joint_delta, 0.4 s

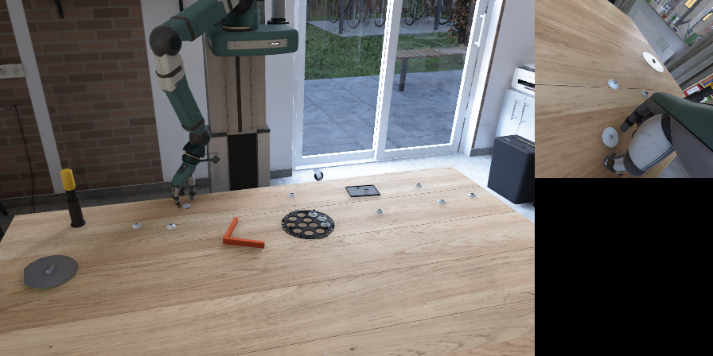R joints 54 102 101 -58 0, 265 -254 25, -2 3 -100, 59 -81 -4, 26, tips 15 18 125, 15 75 126, 6 43 74. Torso joints 961. Base. Camera 1682 -269 803, -87 20 -45, 22 97 -1

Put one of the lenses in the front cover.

R487480520501503499t500500500i500500500m500500500
